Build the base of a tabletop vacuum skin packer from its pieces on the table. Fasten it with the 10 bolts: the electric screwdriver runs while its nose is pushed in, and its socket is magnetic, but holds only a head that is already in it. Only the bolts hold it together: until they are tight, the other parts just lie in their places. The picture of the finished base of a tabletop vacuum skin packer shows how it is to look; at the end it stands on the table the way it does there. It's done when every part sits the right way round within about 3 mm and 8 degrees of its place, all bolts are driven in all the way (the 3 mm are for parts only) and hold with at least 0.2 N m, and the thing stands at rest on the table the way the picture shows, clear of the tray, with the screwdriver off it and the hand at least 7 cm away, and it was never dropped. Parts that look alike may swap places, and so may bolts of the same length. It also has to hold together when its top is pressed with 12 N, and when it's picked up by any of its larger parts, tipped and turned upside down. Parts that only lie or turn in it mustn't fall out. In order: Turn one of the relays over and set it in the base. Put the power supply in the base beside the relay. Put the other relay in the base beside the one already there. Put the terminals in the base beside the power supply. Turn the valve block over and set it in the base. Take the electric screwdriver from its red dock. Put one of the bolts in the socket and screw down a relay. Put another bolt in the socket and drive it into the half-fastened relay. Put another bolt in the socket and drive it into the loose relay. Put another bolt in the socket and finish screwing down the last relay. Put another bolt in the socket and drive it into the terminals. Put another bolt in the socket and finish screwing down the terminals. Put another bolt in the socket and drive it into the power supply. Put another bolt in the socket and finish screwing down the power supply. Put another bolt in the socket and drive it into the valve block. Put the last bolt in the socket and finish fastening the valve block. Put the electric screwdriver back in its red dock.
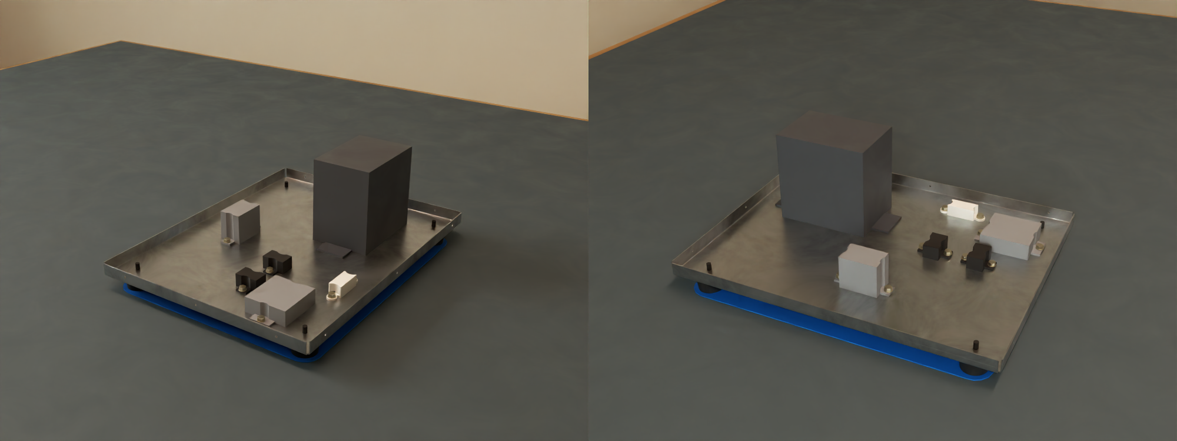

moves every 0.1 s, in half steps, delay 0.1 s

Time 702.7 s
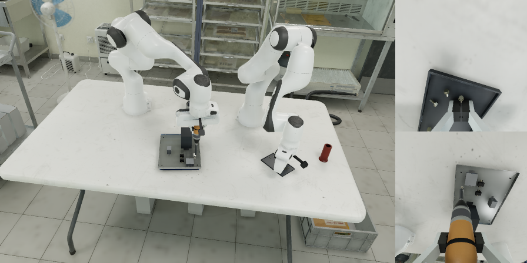C537 R510717545498599515400499490035e427622611 L618765534500600501445501416002e613620595

R528476502498532500500 L474474486500454500500
L459482483502436500500
L451488481500422500500
L446490482500416500500
L444492486502414500500
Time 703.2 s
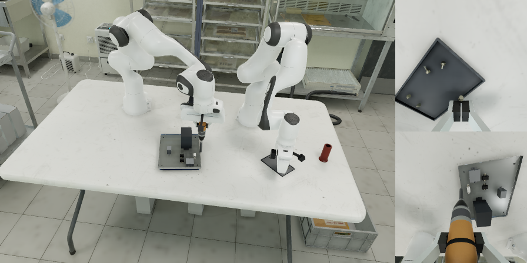C537 R515713545501599514400499510035e428622611 L610760531500600501490501400002e606617596

L439492487502414500500
L439492491503414505500
L436490492504416511500
L437490497506416518500
L437490499508416522500
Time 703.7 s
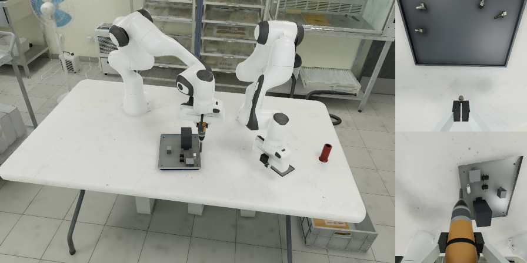C537 R515713545501599514400499510035e428622611 L592758528493600502572506431002e596616595

L438490501511418527500
L440490504514422530500
L441492506518424530500
L441492508520426533500
L443492510523428534500
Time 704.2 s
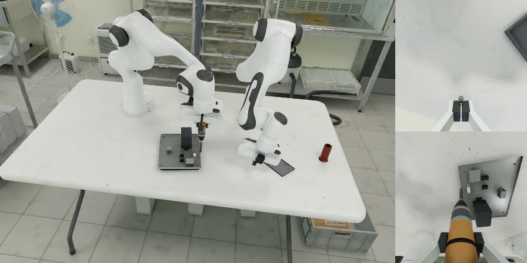C537 R515713545501599514400499510035e428622611 L575755529467594499594533503002e596616596

R502498500500502500500 L445492511528432533500
R506494501500510500500 L447492511532434533500
R510490500500516500500 L447490511534438534500
R514488501500518500500 L449490510536442534500
R514488501500516500500 L450492512540446533500
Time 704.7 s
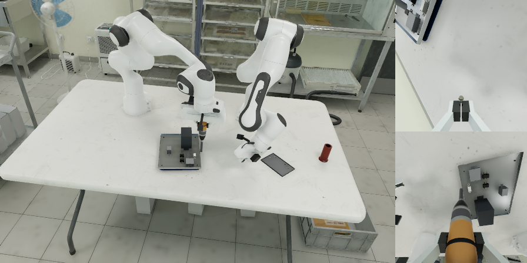C537 R516712545502599514402499518035e429622612 L560753531442581495558546566002e597616596

R514488503498516500500 L452492514542450534500
R514488501498518500500 L452492516542454535500
R515488499500518500500 L453492519541458537500
R513488499500516500500 L452492523541462537500
R515488499500516500500 L451490526538468543500
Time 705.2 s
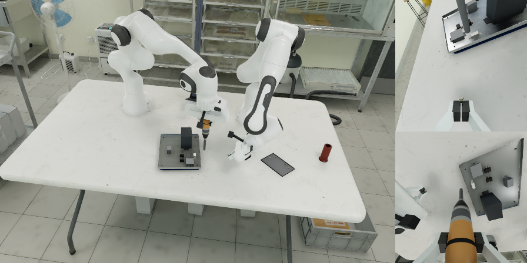C537 R520709545504599513406499534035e430622613 L547750536421561491508523597002e599618594

R514490501500518500500 L449488530533474548500
R514490501500518500500 L449488536520484549500
R513488499500516498500 L450488541507492544500
R515486499500516500500 L467492532501498533500
R515488499500518500500 L482496519500500520500
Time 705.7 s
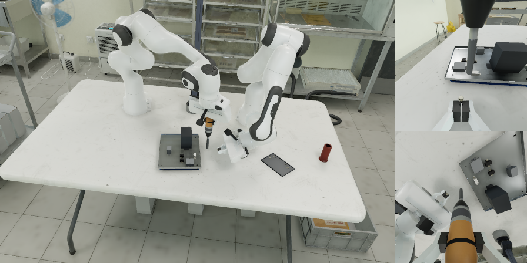C537 R523707545507599513413500549035e432622613 L533747544405528486486501599002e606623588

R514488501500518500500 L494500507
R512490501500516500500 L499500504
R512488501500516498500
R514490501500516498500
R513488499500518500500 L500500500500498502500
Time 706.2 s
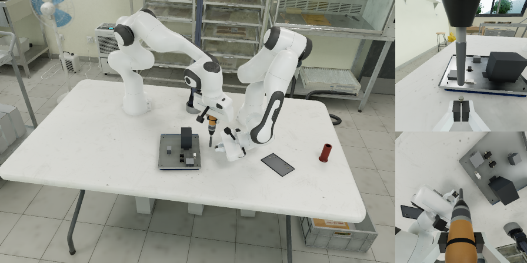C537 R527704546509599512422500563035e433622614 L532747546404523486486500599002e607624587

R512488501500516500500
R512488501500516498500
R512490503500516498500
R510490502500512500500
R508490500500510500500
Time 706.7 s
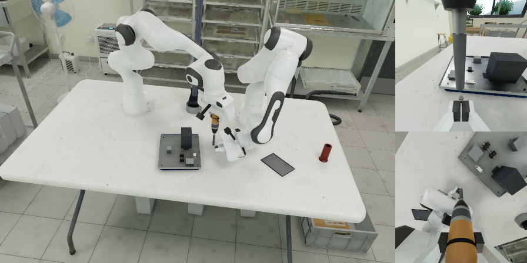C537 R531702546512599510433500574035e434621614 L532747546403522485485500599002e607625586

R504494499500508500500
R504496499500506500500
R504494499500506500500
R504494499502506500500
R504494501500504500500
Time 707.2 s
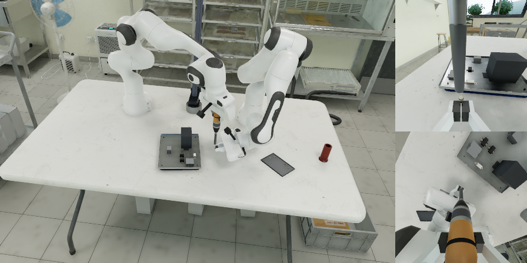C537 R532701546512599510438500579035e435622614 L532747546403522485485500599002e607625586

R504496501500504500500
hold
hold
hold
hold
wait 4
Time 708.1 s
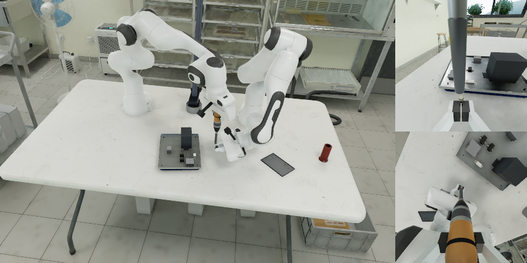C537 R532700546512599510440499580035e435622615 L532747546403522485485500599002e607625586

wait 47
R500500500
R500506502
R497510503
R498512502
R500510500
R500510500
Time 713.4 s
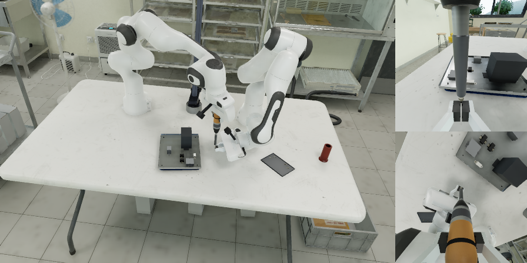C537 R532703546512599510440499580035e435622614 L532747546403522485485500599002e607625586

R500506500
R500504500
R500502500
hold
R500500500
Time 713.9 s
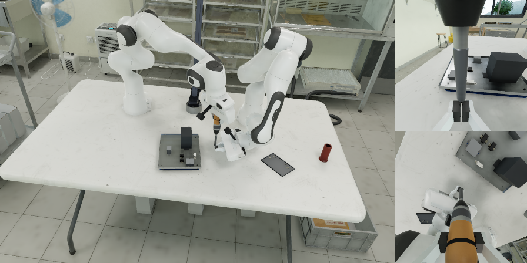C537 R532704546512599510440500580035e435622614 L532747546403522485485500599002e607625586

R500502500
R500502500500496500500
R500502500500480500500
R500502500500466500500
R500500500500462500500
R498500500500462500500
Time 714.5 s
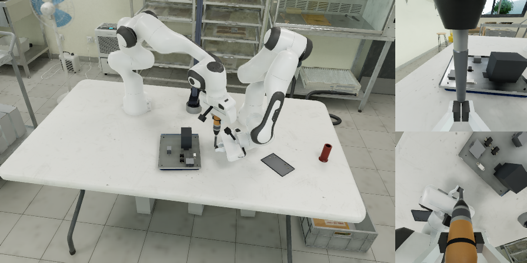C537 R532705546510599512427499568035e436624612 L532747546404522485485500599002e607625586

R500500500500464500500
R500500500500464500500
R500500500500462500500
R500500500500464498500
R500500500500464498500
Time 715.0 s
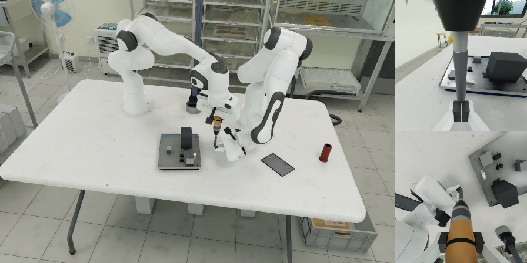C537 R532705546505599515407499538035e436627609 L532747546404522485485500599001e607625586

R500500500500462500500
R500500500500462500500
R500500502500464500500
R500500500500464498500
R500500500500464498500
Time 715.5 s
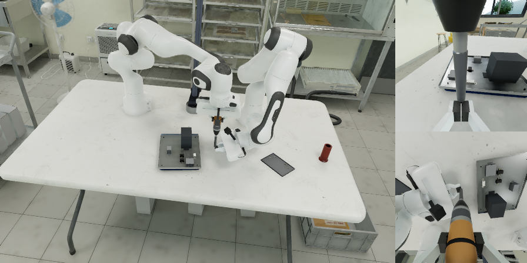C537 R532705546499599516400499503035e437629607 L532747546403522485485500599002e607625586

R500500500500464500500
R500500500500468500500
hold
R500500500500496500500
hold
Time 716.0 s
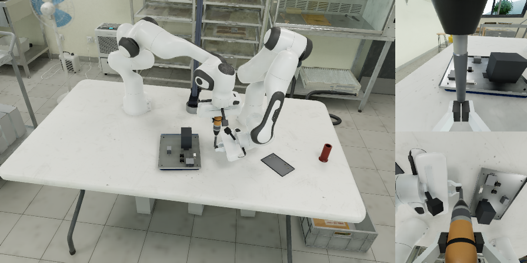C537 R532705546495599516402499478035e437630606 L532747546403522485485500599002e607625586

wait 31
R500496500
hold
R500494500
hold
hold
hold
hold
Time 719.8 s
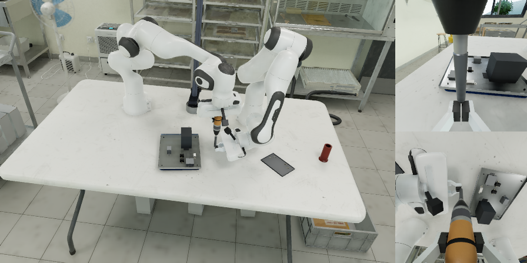C537 R532705546495599515402499478035e437630606 L532747546403522485485500599002e607625587

hold
hold
L500500500498500500514
L500500500498500500511
hold
hold
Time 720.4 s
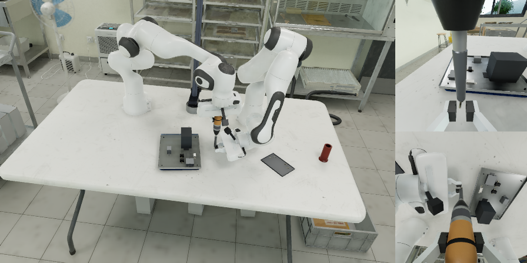C537 R532705546495599515402499478035e437630606 L532747546404522485485501599013e607625587

hold
hold
hold
hold
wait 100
R500496500 L504500501
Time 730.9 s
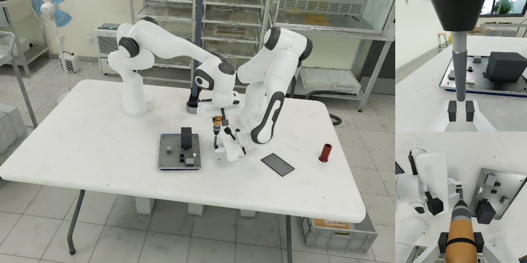C537 R532705546495599515402499478035e437630606 L532747546404522485485501599013e607625587

R498490500 L510498502500500500497
R484484497500504500500 L520494502500500500507
R469480493498508500500 L532492505
R443482490498512502500 L538494506501502494500
R419484487498516502500 L537498508503508486500
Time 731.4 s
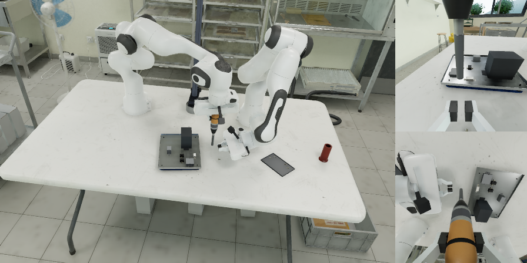C537 R525702545496599515401498483035e433626609 L538746547404523486485501599010e608622590

R400490481496520501500 L525504505503514474500
R392496481498522502500 L513514505504520460500
R389496484497522503500 L499520504503526449500
R389496484495522503500 L496522501498530440500
R391492483495520503500 L494524501495530438500
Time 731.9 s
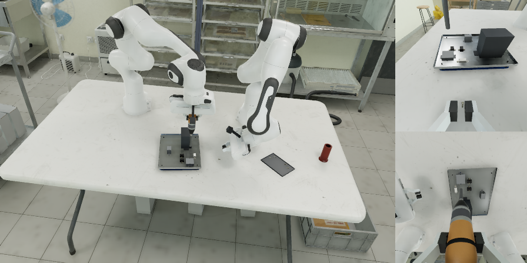C537 R497700541497599512400497503035e422614621 L542750548418558505506500600010e597616597

R389490482497522503500 L496524501493530437500
R390490480497522503500 L497524503489530438500
R392490481495522503500 L496524499484530439500
R403492483496520501500 L496524499482528443500
R419494487496516501500 L494520499479528446500
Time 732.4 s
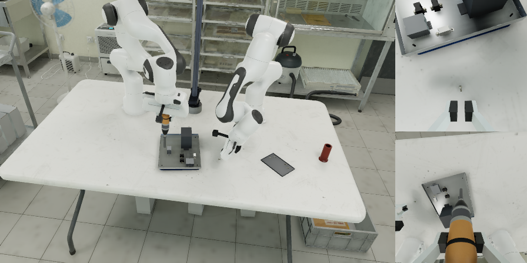C537 R468699536498600509403496523035e418608633 L542756548463592514532499595010e584614599

R439498491498512502500 L494518499478526450500
R460496494500508502500 L494516501477524454500
R480496496500504502500 L496512501480518467500
R494498499 L496506501488512481500
L498504500494506491500
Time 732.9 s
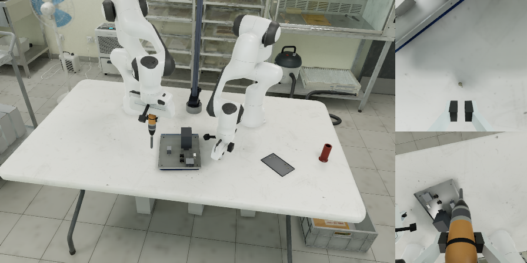C537 R458698534498600508405495529035e418607636 L541760548498600502549499587010e571615602

R500498500 L498502500497502495500
hold
hold
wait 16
L500502502500496500500
L500504502500492500500
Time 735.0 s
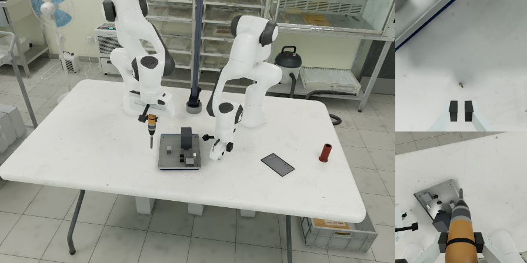C537 R458698534498600508405495529035e418607636 L541760548500600500550500587010e569615603

L502506502500482500500
L502510500500472500500
L502514502500466500500
L503514503500464500500
L503514503500468500500
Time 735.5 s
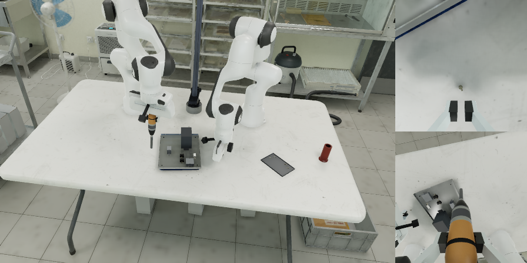C537 R458698534498600508405495529035e418607636 L541763549500600501528499596010e567617601

L502516502500474500500
L500516502500482500500
L502516502
L500512500500498500500
L500506500
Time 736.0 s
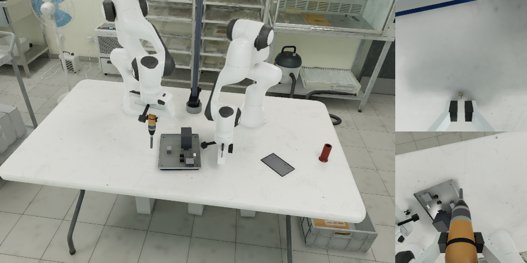C537 R458698534498600508405495529035e418607636 L541767549500600501511499599010e564620599

L500502500
hold
hold
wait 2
Le489500506
hold
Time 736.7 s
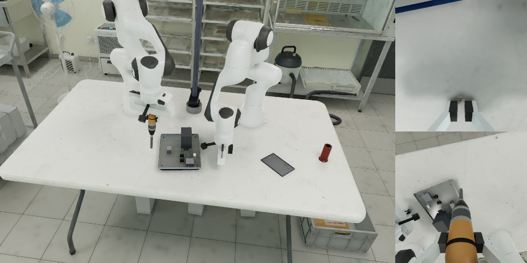C537 R458698534498600508405495529035e418607636 L541767549500600501511499599010e563620599

hold
L500502500
hold
L500502500
L500502498
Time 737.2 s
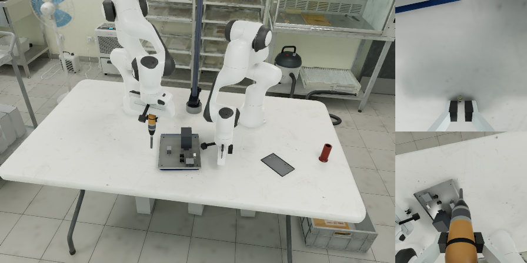C537 R458698534498600508405495529035e418607636 L541768549500600501511499599010e563620599

hold
L500502500
hold
L500502500
L500502500
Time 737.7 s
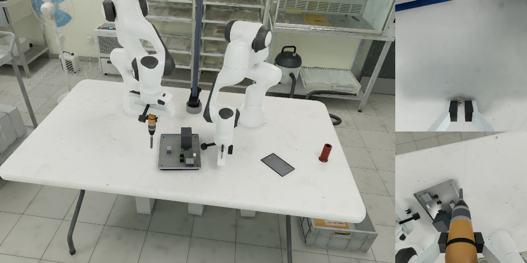C537 R458698534498600508405495529035e418607636 L541768549500600500511500599009e562621599

L500504500
L500500500
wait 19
L500498502
hold
L500500500
hold
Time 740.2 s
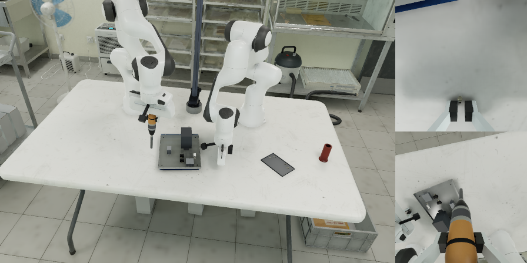C537 R458698534498600508405495529035e418607636 L541768549500600501511499599010e562620599

hold
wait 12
L500500500500500500490
hold
hold
hold
